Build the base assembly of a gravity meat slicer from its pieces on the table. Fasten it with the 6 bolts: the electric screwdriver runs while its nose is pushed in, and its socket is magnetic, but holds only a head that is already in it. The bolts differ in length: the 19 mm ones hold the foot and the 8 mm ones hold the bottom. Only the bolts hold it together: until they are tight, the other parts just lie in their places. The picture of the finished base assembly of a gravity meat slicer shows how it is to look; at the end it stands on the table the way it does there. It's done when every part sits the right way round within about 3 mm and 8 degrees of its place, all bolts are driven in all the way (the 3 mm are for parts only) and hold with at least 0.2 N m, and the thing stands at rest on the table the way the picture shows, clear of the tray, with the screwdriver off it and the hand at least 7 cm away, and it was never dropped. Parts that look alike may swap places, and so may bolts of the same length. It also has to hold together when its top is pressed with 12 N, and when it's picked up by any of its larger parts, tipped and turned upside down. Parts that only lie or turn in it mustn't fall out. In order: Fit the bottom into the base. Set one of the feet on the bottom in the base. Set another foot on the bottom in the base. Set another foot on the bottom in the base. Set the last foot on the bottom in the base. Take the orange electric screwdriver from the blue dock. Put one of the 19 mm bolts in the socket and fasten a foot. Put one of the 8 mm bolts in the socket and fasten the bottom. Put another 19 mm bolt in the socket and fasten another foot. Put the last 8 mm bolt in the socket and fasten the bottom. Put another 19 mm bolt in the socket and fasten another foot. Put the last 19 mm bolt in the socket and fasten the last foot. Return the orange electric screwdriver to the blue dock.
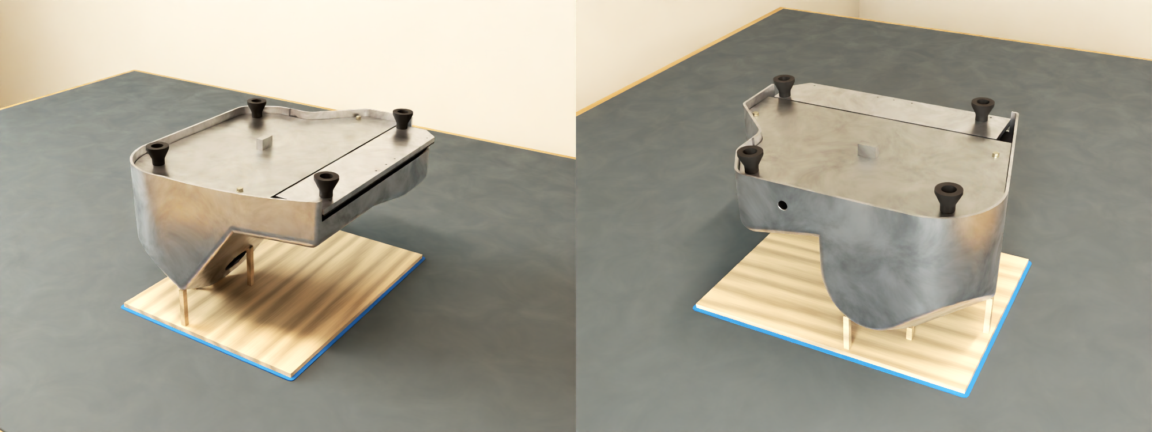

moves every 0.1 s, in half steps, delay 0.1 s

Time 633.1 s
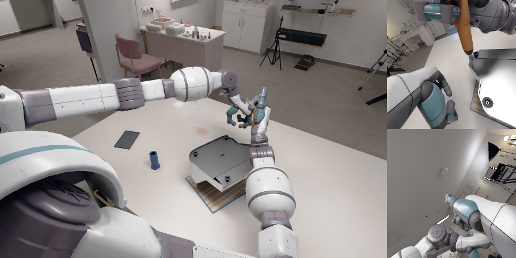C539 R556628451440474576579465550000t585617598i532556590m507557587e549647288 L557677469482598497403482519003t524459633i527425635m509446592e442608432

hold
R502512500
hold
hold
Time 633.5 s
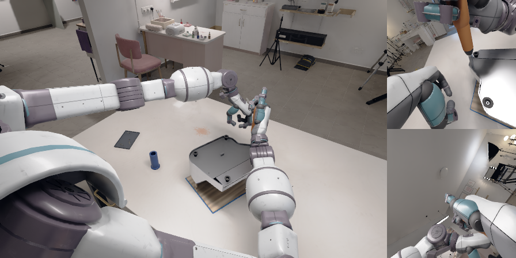C539 R556628451440474576579465550000t585617598i532556590m507557587e549647288 L557677469482598497403482519003t524459633i527425635m509446592e442608432

hold
Ri500500496
hold
hold
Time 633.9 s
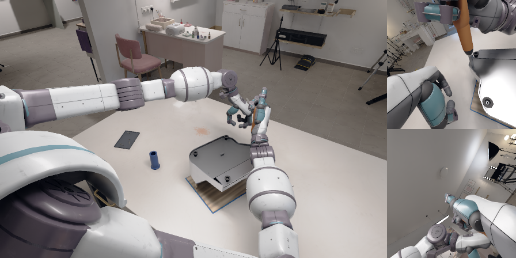C539 R556628451440474575579465551000t585617598i532556590m507557587e550646288 L557677469482598497403482519003t524459633i527425635m509446592e442608432

hold
Re482522505
hold
hold
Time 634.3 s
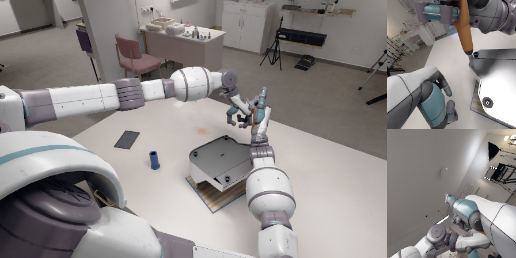C539 R557628451440474576579465550000t585617598i532556590m507557587e549648288 L557677469482598497403482519003t524459633i527425635m509446592e442608432

hold
hold
hold
hold
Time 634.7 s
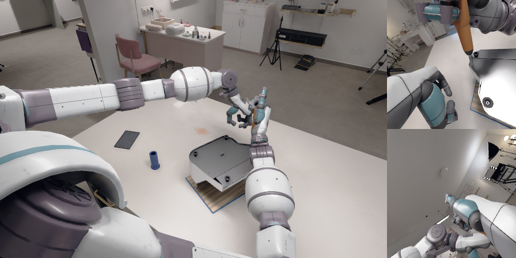C539 R557628451440474576579465550000t585617598i532556590m507557587e548648288 L557677469482598497403482519003t524459633i527425635m509446592e442608432

hold
hold
hold
hold
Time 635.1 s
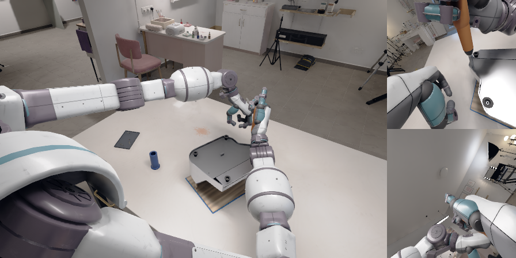C539 R557628451440474576579465550000t585617598i532556590m507557587e548648288 L557677469482598497403482519003t524459633i527425635m509446592e442608432

hold
R500510500
R500506500
R502502500
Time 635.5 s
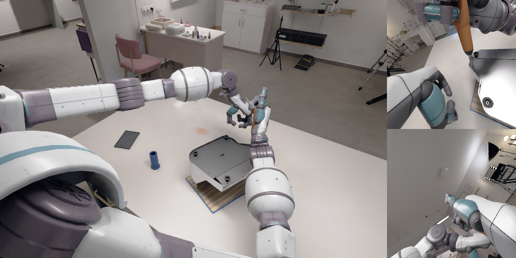C539 R557628451440474576579465550000t585617598i532556590m507557587e548648288 L557677469482598497403482519003t524459633i527425635m509446592e442608432

R502496500
R502488500
R500482500
R500468500
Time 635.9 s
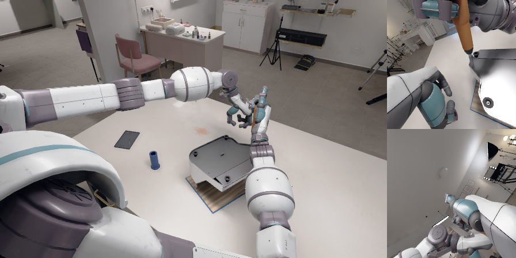C539 R557626451440473576579466550000t585617598i532555590m507556587e548648288 L557677469481598497403482519003t524459633i527425635m509446592e442608432

R498460500
R500466500
R500476500
R500486500
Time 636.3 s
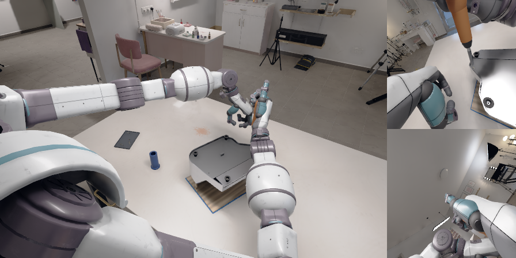C539 R557619451441471575580466550000t584617598i532555590m507556587e549647288 L557676469482598497403482519003t524459633i527425635m509446592e442608432

hold
R500500500
hold
hold
hold
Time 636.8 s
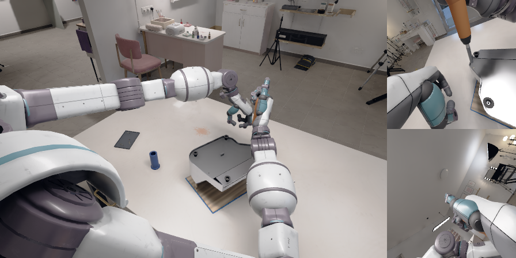C539 R557617451441471575580466550000t584617598i532555590m507556587e549647288 L557677469482598497403482519003t524459633i527425635m509446592e442608432

hold
hold
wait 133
L498500500i500499500
L490502501500504498500
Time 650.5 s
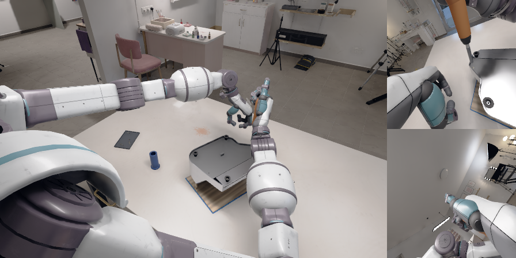C539 R557617451441471575580466550000t584617598i532555590m507556587e549647288 L557677469481598497403482519003t524459633i527425635m509446592e442608432

L478504501500508498500
L462508506498514496500
L448512509498520494500e446520529
L433516510498526492500
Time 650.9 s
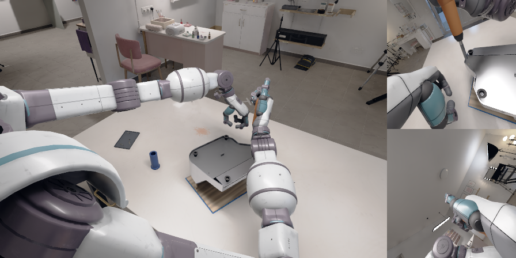C539 R557617451441471575580466550000t584617598i532555590m507556587e549647288 L551678470483599498405485527004t524459633i527424635m509446592e436611434

L419516513497532490500
L405520514497538490500
L395522517497542490500
L391526515497544490500
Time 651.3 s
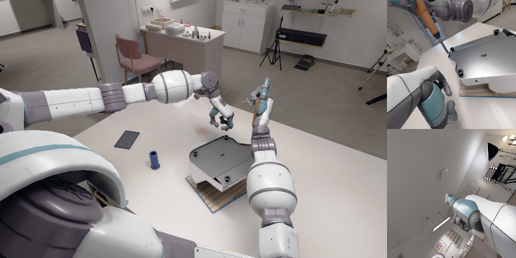C539 R557617451441471575580466550000t584617598i532555590m507556587e549647288 L533682473490600501414491550004t524459633i527424635m509446592e419618442

L393526515495542490500e421522519
L393524517495542490500
L393522519498544492500
L393524517498544494500
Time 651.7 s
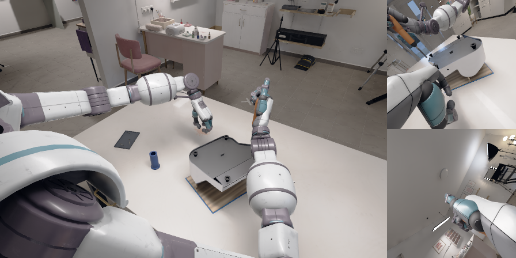C539 R557617451441471575580466550000t584617598i532555590m507556587e549647288 L510688476499600502433498574004t524459633i527424635m509446592e401624446

L395524515500544496500
L395524515500542498500e448498509
L395524515500542500500
L395524515502544500500
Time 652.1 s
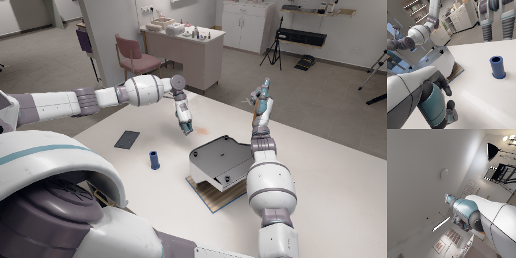C539 R557617451441471575580466550000t584617598i532555590m507556587e549647288 L488693479504600502460500592004t524459633i527424635m509446592e387626447

L395528513502544502500
L395526513502544502500
L395524515502544502500e450490507
L397524514502544504500
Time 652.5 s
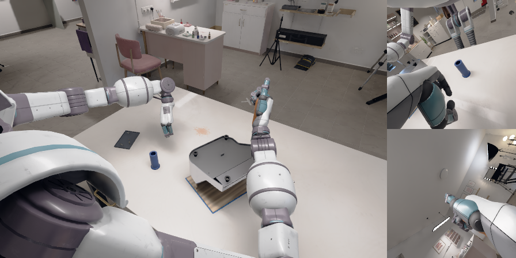C539 R557617451441471575580466550000t584617598i532555590m507556587e549647288 L465698482506600503492497600004t524459633i527424635m509446592e375626449

L397524516500544506500
L397524518500544508500
L397524518500544508500
L399524518500544508500e460484506
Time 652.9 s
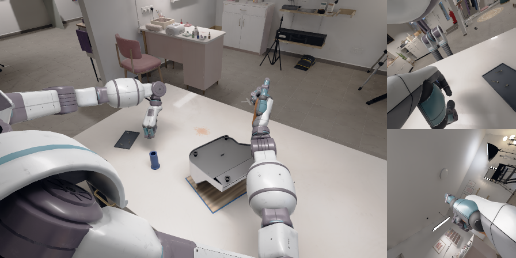C539 R557617451441471575580466550000t584617598i532555590m507556587e549647288 L443703485504600503524496597004t524459633i527424635m509446592e365624449

L401526518501544510500
L411526518501540510500
L421528515503534510500
L437530512502528508500
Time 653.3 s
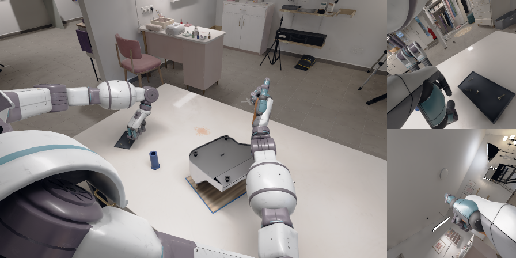C539 R557617451441471575580466550000t584617598i532555590m507556587e549647288 L423709489499600502552498585004t524459633i527424635m509446592e356621450

L452530509500522506500
L468528506500514504500
L480526503502508502500
L490520501502504502500
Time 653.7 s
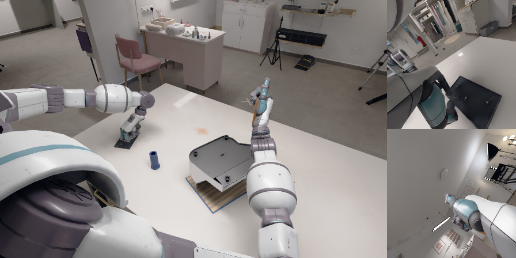C539 R557617451441471575580466550000t584617598i532555590m507556587e549647288 L414715490497600503564500577004t524459633i527424635m509446592e352621449

L498512500
L502506500
hold
hold
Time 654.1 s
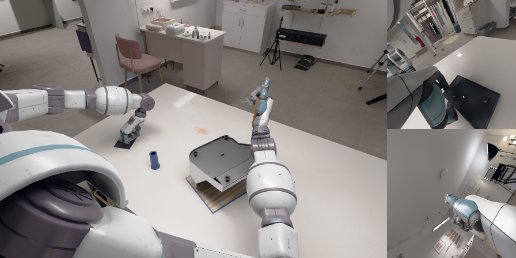C539 R557617451441471575580466550000t584617598i532555590m507556587e549647288 L413718490496600504565500576004t524459633i527424635m509446592e353622449

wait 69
L496502498
L490506495
L485510491500502500500
L483514489
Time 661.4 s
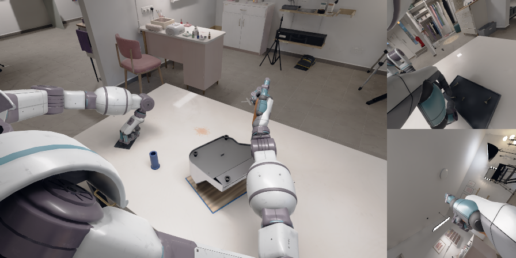C539 R557617451441471575580466550000t584617598i532555590m507556587e549647288 L412718490496600504565500576004t524459633i527424635m509446592e352623448

L487516491
L494516494
L498512498
L500508500
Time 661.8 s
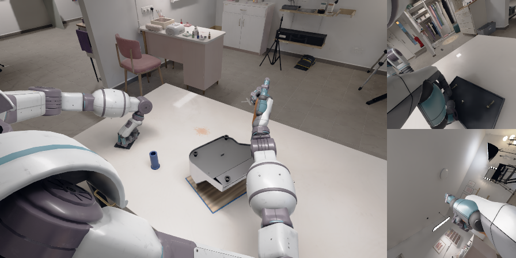C539 R557617451441471575580466550000t584617598i532555590m507556587e549647288 L409722488496600504566500575004t524459633i527424635m509446592e350624447

L500504500
Lt500501501
Li499499501
hold
Lt499501501
